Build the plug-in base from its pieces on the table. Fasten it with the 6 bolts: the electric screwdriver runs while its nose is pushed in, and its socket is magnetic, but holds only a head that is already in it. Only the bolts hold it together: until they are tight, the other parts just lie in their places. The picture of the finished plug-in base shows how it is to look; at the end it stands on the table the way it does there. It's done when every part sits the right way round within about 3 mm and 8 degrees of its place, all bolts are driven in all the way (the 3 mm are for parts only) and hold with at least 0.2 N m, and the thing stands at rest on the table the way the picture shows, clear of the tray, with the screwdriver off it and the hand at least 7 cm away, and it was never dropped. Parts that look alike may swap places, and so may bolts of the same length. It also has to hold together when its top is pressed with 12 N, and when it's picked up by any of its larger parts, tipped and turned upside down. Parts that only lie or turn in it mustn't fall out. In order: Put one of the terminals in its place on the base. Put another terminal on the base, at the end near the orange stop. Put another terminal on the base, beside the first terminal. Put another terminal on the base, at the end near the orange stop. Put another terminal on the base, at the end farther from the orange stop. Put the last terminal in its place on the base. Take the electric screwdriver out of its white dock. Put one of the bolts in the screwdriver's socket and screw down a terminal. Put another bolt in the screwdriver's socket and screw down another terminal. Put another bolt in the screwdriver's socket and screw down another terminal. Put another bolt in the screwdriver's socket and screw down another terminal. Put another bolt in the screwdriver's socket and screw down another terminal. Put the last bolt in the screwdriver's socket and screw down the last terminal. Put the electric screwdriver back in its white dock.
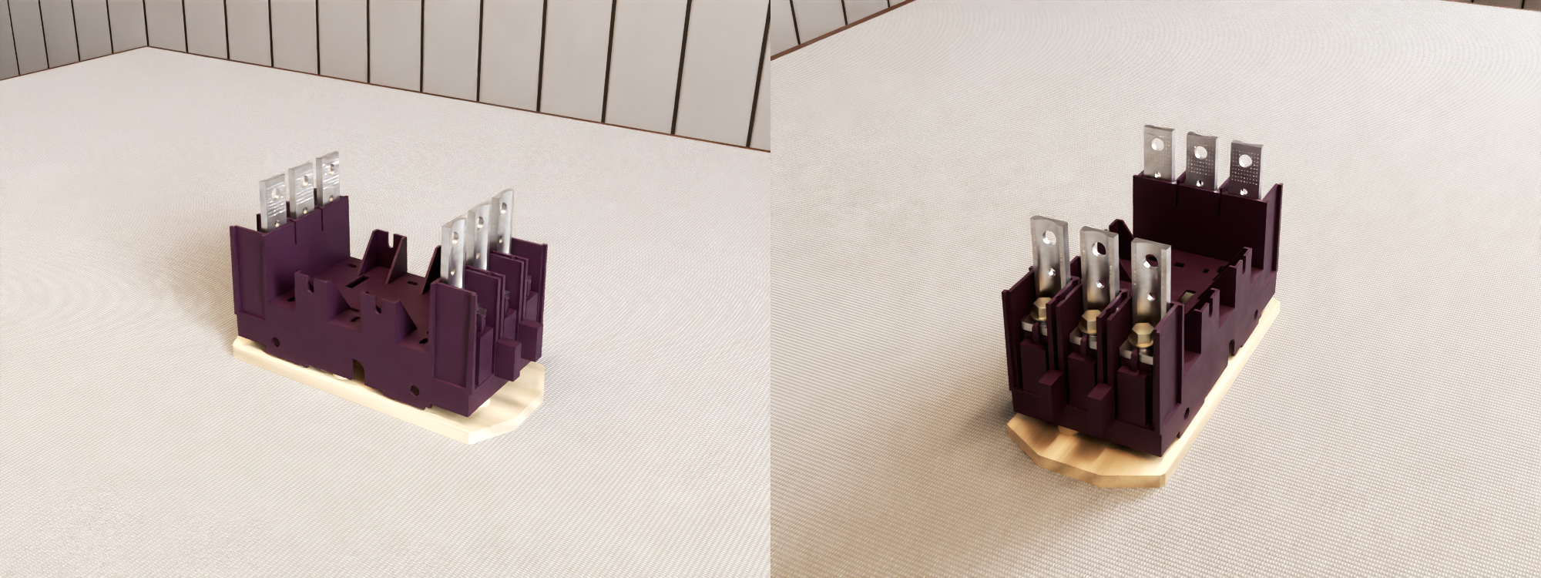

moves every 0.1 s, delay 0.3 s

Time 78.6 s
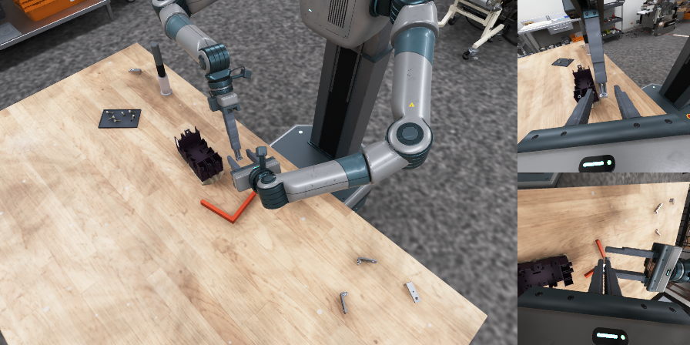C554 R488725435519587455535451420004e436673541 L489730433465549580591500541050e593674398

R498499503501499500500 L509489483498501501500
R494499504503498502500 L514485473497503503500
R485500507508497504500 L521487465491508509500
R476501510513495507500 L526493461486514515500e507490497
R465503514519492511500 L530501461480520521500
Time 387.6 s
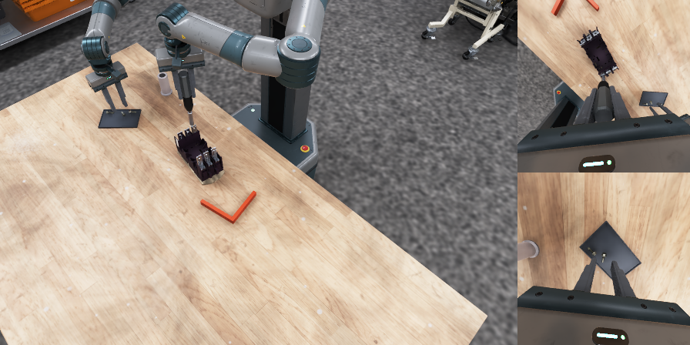C554 R372762518501600500423501436036e370693603 L448710477497600506403498476029e528645438

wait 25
R501499501500501500477
R501501502500502500500
R501504502500503500500
R501510503500504501500
R501514503500505501500
R502516502500505500500
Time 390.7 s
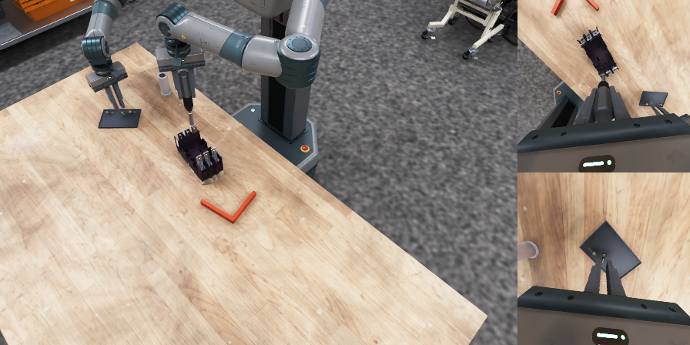C554 R372763518501600500422501437013e370693603 L448710477497600506403498476029e528645438

R501515501
R501512501
R500508501
R501504501
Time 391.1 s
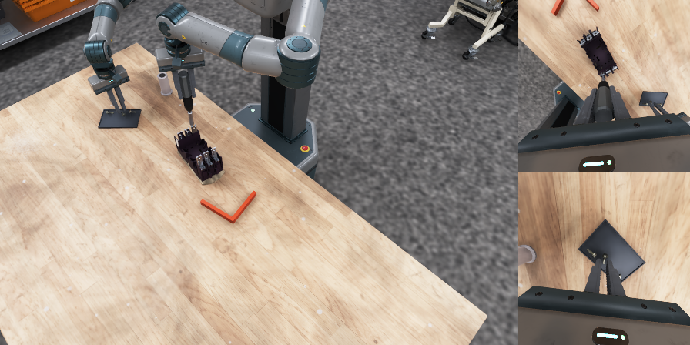C554 R372767519500600500419500441013e371695604 L448710477497600506403498476029e528645438

hold
R501500501
R500499501500500501487
hold
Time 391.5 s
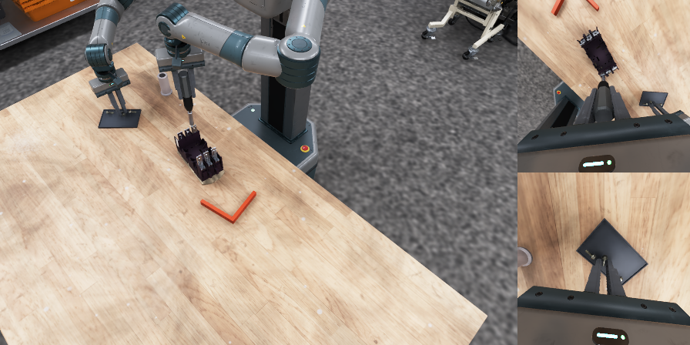C554 R372770519501600500419501442013e372697604 L448710477497600506403498476029e528645438

hold
R501499501500500500500
hold
hold
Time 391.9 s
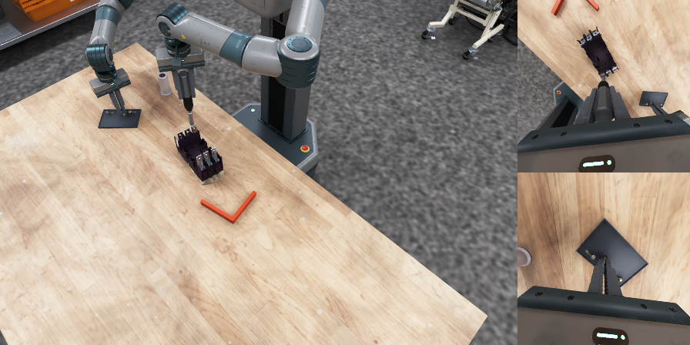C554 R372770519500600501419500442005e372697604 L448710477497600506403498476029e528645438

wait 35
L501498501
L501499500
L501501500
L502503500
L502504500
L503504499
L502504499
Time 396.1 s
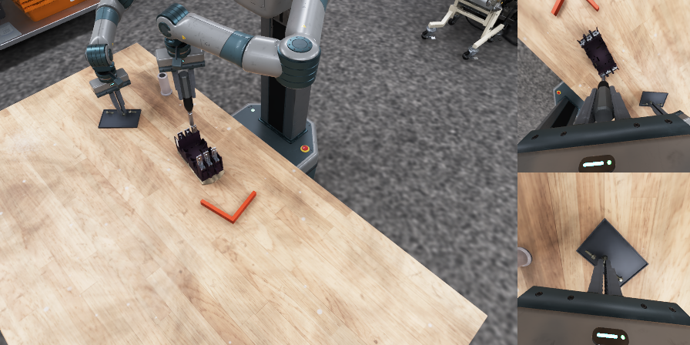C554 R372770519500600501419500442005e372697604 L449710476497600506403498476029e528646437

L502505499
L502505499
L502505500
L502504500
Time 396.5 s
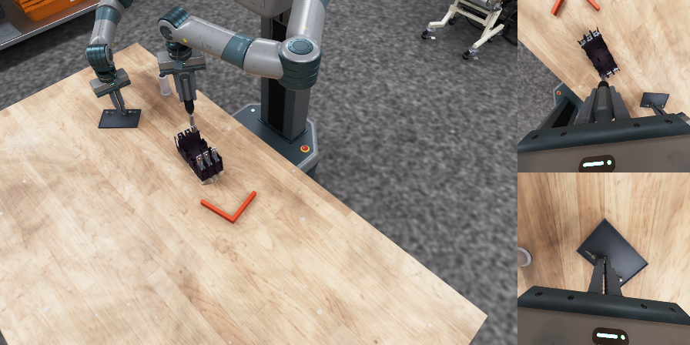C554 R372770519500600501419500442005e372697604 L449712476497600506403498476029e529647437

L501505500500500500500
L501505500
L501505500
L500504501
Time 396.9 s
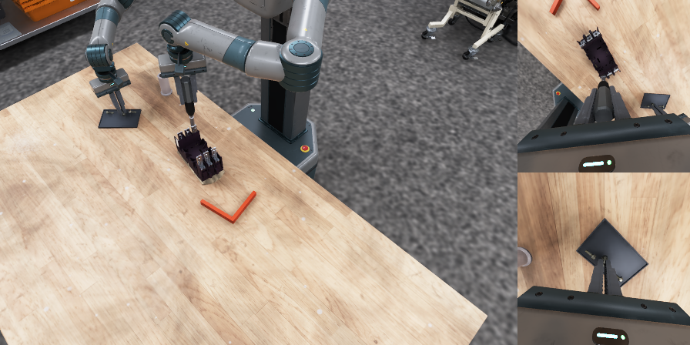C554 R372770519500600501419500442005e372697604 L449714476496600506403498476029e530648437

L500503502498500499500
L499502503
L498501504497500498500
L498501504497500498500
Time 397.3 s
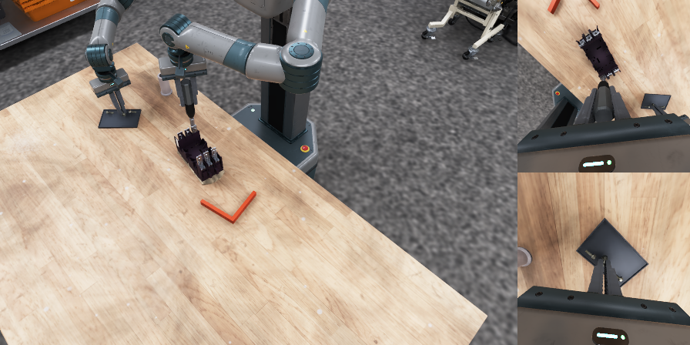C554 R372770519500600501419500442005e372697604 L449716475496600507403498476029e530649437

L498500505497500498500
L498500505497500498500
L498501504
L499502503
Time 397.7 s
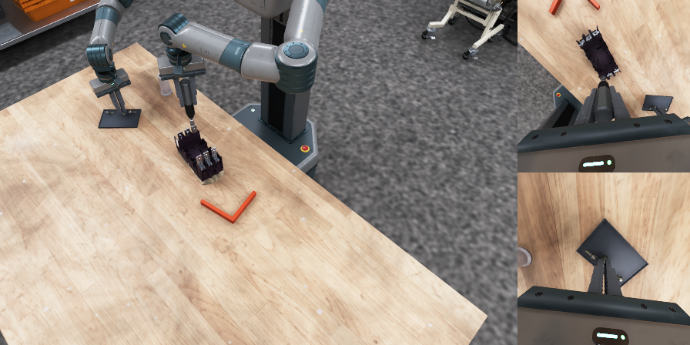C554 R372770519500600501419500442005e372697604 L449717476498600504403499476029e527649438

L500504502
L501504502
L501504502
hold
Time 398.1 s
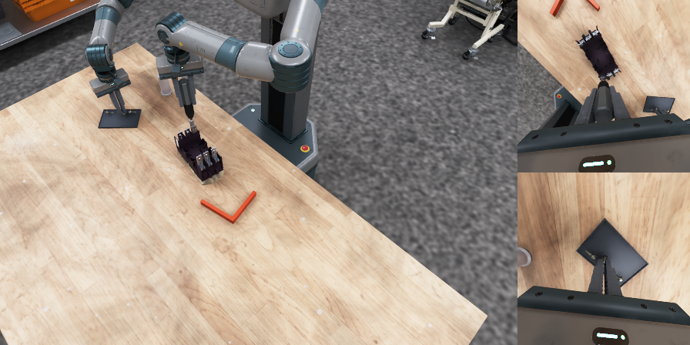C554 R372770519500600501419500442005e372697604 L448718477500600502403500476029e524649438

hold
hold
L500498501500500500500
hold
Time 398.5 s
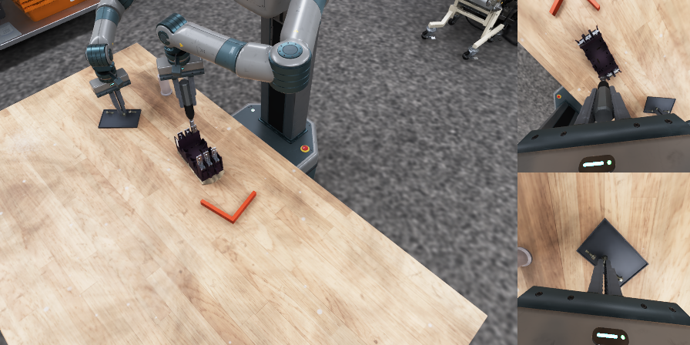C554 R372770519500600501419500442005e372697604 L448719477500600501403500476029e524650438

L501498501
hold
L501499501
hold
hold
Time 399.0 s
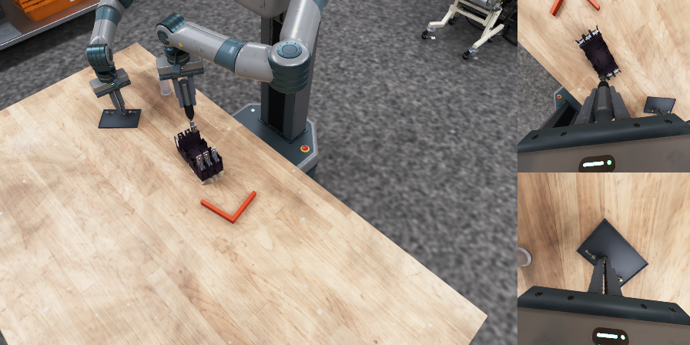C554 R372770519500600501419500442005e372697604 L448719477500600501403500476029e524650438

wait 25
R501495501
R501490501
R503479500499500499500
R507468497497499497500
R519464489492498492500
